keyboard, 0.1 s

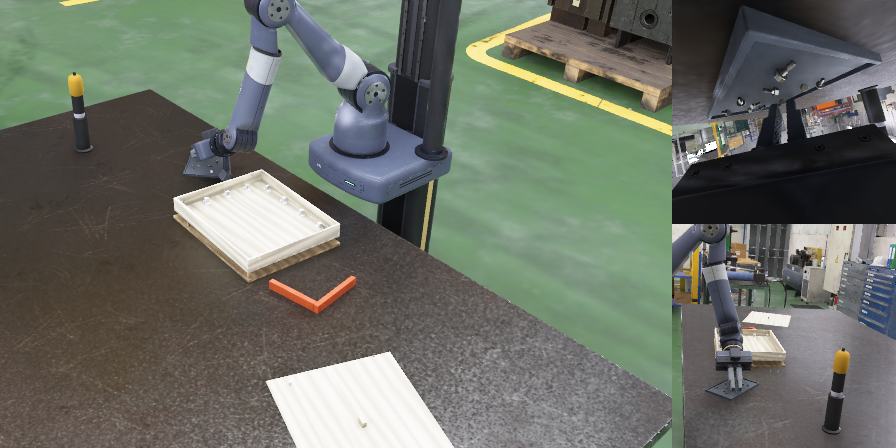R -313 1041 1965, -57 54 62, -74 0 -68, 10. Base. Camera 1062, 3 54 84, 100 -5 0

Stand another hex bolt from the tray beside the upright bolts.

> f1
